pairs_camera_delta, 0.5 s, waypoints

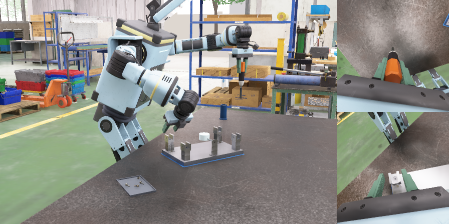R 7 74 1636, -35 55 76, 87 -11 48, 45. L 402 -227 2063, 0 98 22, -86 11 -50, 30. Base. Camera 558, 0 -97 -22

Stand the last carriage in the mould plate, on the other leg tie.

R: position x=-1 y=-9 z=-2 rotation rx=+0.1 ry=+0.0 rz=+0.1 | L: position x=+0 y=-1 z=+0 grip=-30 | base forward=-1 left=-1 turn_left=+0.0
